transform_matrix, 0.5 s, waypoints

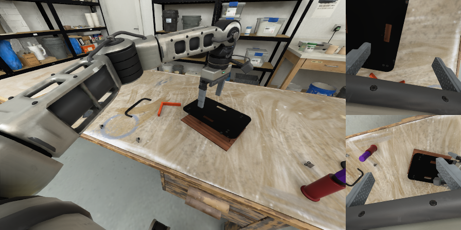R 381 -131 492, 0 0 -100, 0 100 0, 110. L 541 45 222, 0 0 -100, -91 42 0, 110. Base. Head 22 40. Camera 119 32 467, 71 29 -64, 37 -93 0
right matrix: -1.000 -0.002 -0.002 0.381 -0.002 1.000 0.002 -0.131 0.002 0.002 -1.000 0.492; gripper: 0.110
left matrix: -0.422 -0.907 0.003 0.541 -0.907 0.422 -0.002 0.045 0.001 -0.003 -1.000 0.222; gripper: 0.110
base: 0.000 0.000 0.000
head: 0.383 0.697

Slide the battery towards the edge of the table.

left matrix: -0.421 -0.907 0.000 0.566 -0.907 0.421 0.003 0.044 -0.002 0.002 -1.000 0.123; gripper: 0.039
